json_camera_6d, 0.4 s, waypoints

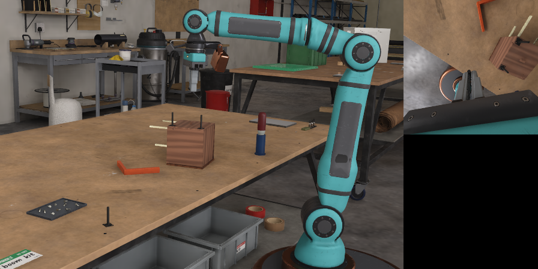R -31 -161 1828, -6 98 21, -30 -22 93, 6. Base. Camera 555, 3 -98 -21
{"arm": {"position": [-0.031, -0.161, 1.828], "rotation": [-0.952, 0.012, -0.305, -0.300, -0.219, 0.928], "gripper": 0.006}, "base": [0.000, 0.000, 0.000]}

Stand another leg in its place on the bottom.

{"arm": {"position": [0.013, -0.155, 1.964], "rotation": [-0.950, -0.312, -0.021, 0.079, -0.303, 0.950], "gripper": 0.000}, "base": [0.000, 0.000, 0.000]}
